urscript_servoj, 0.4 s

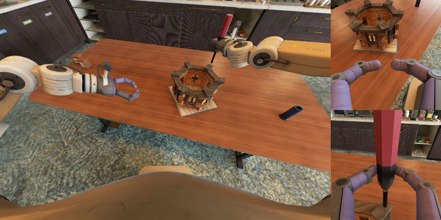R joints 97 36 -109 84 -10 -48 -155, 708 -280 330, 97 -6 -21, -7 -100 -3, 23, tips 0 -20 145, 0 19 146. L joints 50 49 -36 122 -60 -4 169, 422 112 268, 36 -79 -50, -91 -41 0, 15, tips 0 16 130, 0 -15 130. Torso joints 493. Base. Head 0 55. Camera 95 0 591, 57 0 -82, 0 -100 0
servoj([1.6890, 0.6316, -1.8972, 1.4676, -0.1823, -0.8334, -2.7029]) # right
rq_move(209) # right
set_thumb([0.000, -0.020, 0.145]) # right
set_index([0.000, 0.019, 0.146]) # right
servoj([0.8748, 0.8478, -0.6238, 2.1260, -1.0558, -0.0706, 2.9477]) # left
rq_move(225) # left
set_thumb([0.000, 0.016, 0.130]) # left
set_index([0.000, -0.015, 0.130]) # left
set_torso([0.493])
set_base([0.000, 0.000, 0.0000])
set_head([-0.0001, 0.9611])

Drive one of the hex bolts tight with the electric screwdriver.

servoj([1.6924, 0.6273, -1.9606, 1.4752, -0.1350, -0.8424, -2.6853]) # right
rq_move(239) # right
set_thumb([0.000, 0.006, 0.133]) # right
set_index([0.000, -0.018, 0.125]) # right
servoj([0.8702, 0.8479, -0.6248, 2.1246, -1.0528, -0.0717, 2.9427]) # left
set_torso([0.494])
set_head([0.0015, 0.9611])
